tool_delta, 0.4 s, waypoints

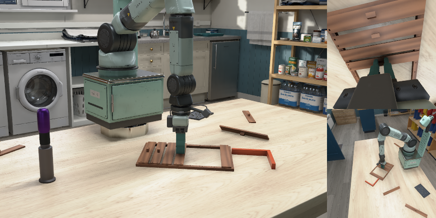R 63 454 1291, 1 100 0, 11 0 99, 17. Camera 1243, 0 24 97, 100 -1 0

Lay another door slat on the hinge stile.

R500499501500500500515
